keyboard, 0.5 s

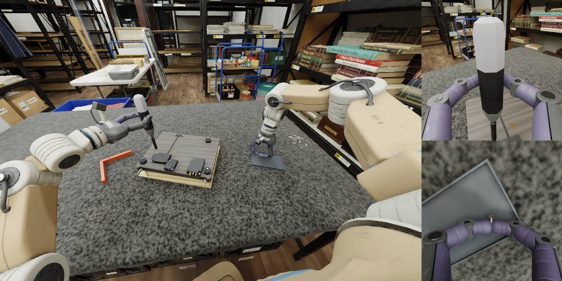R 235 497 485, -8 100 -6, -69 -2 72, 0, tips 0 -7 130, 0 6 130. L -235 248 437, 45 11 89, 89 -2 -45, 25, tips 0 21 145, 0 -21 146. Base. Head -28 39. Camera 1258, 0 63 77, 100 0 0

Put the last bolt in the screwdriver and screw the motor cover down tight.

R> z4 thumb 0 -6 1 index 0 8 2 L> x15
